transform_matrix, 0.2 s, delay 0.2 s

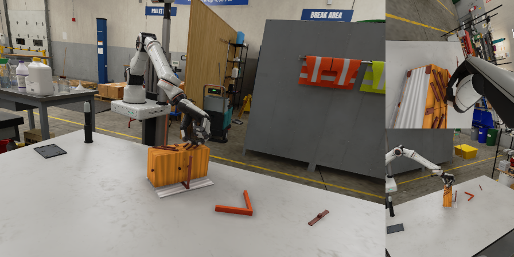R 394 743 163, 39 27 -88, -57 82 0, 0, tips 24 55 154, 26 76 157, 9 62 100, -14 58 90, -30 56 81. Base. Camera 1133 1188 503, -81 -51 -30, -55 83 10
matrix: -0.723 -0.571 0.390 0.394 -0.505 0.821 0.266 0.743 -0.472 -0.005 -0.882 0.163; gripper: 0.000; thumb: 0.024 0.055 0.154; index: 0.026 0.076 0.157; middle: 0.009 0.062 0.100; ring: -0.014 0.058 0.090; little: -0.030 0.056 0.081
base: 0.000 0.000 0.000

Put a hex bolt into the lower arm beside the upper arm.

matrix: -0.722 -0.571 0.390 0.393 -0.503 0.821 0.270 0.745 -0.475 -0.001 -0.880 0.162; thumb: 0.024 0.056 0.154; index: 0.026 0.075 0.156; middle: 0.009 0.062 0.101; little: -0.030 0.056 0.082
